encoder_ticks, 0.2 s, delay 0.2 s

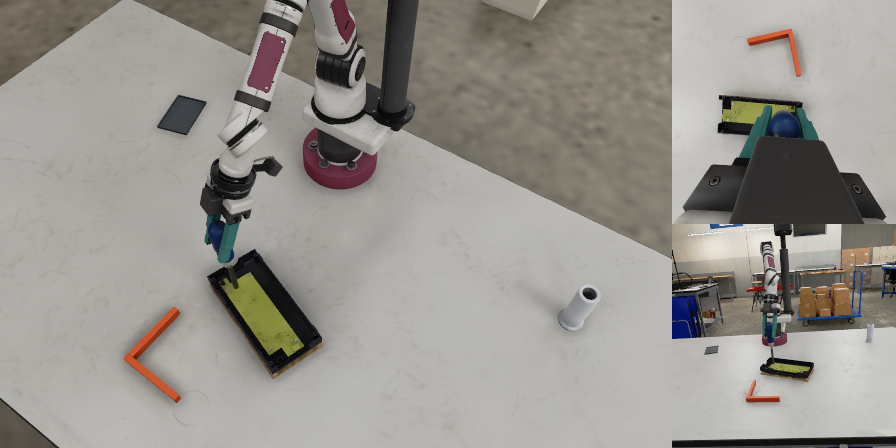R joints -9 14 113 -27 42 31, 419 27 203, 33 -11 -94, -34 -94 -1, 35. Camera 766 509 1086, -47 -32 -83, -56 83 0
1942,2204,3336,1737,2521,2395,35

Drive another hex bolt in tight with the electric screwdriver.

1953,2209,3331,1743,2516,2383,0
